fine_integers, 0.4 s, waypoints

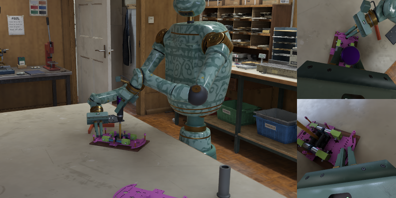R 557 -65 31, 20 72 -67, 96 -27 0, 10. L 487 28 174, 35 -43 -83, -77 -64 1, 31. Base. Camera 1201 1593 626, -48 -85 -23, -87 49 1
55700,-6516,3126,-19817,-15085,-8848,967,48690,2754,17447,25245,-11796,7599,3143,0,0,0

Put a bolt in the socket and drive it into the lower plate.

55706,-6517,2974,-19833,-15092,-8807,983,48725,2754,16932,25267,-11812,7581,2168,12,22,0
